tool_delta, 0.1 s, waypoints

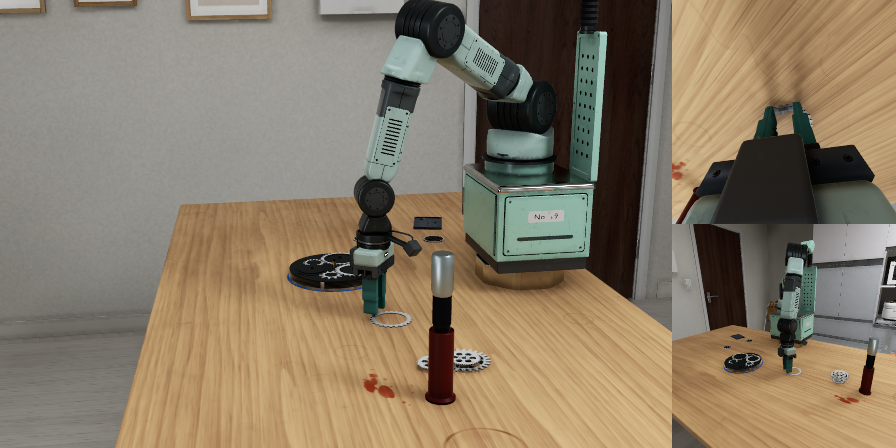R 66 568 1486, 0 100 0, 42 0 91, 26. Camera 594, 0 26 97, 100 2 0

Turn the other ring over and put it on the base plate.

R499499505500500497500
